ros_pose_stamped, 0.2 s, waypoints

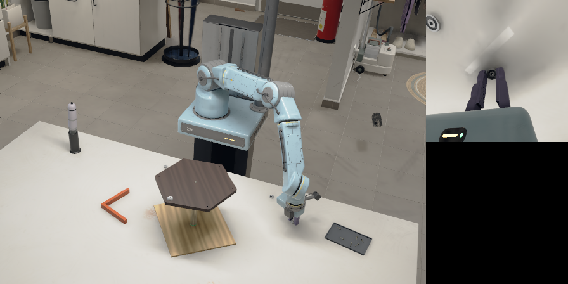R 446 489 22, -18 10 -98, 50 87 0, 18. Base. Camera 1853 623 1266, -79 -27 -56, -36 93 6
pose: {position: {x: 0.4461, y: 0.4885, z: 0.0225}, orientation: {x: -0.257, y: -0.961, z: -0.025, w: 0.100}}
gripper: {position: 0.0176}
base: {forward: 0.0000, left: 0.0000, turn_left: 0.000}

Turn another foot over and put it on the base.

pose: {position: {x: 0.4437, y: 0.4898, z: 0.0217}, orientation: {x: -0.259, y: -0.966, z: 0.004, w: -0.009}}
gripper: {position: 0.0135}
base: {forward: 0.0000, left: 0.0001, turn_left: 0.000}
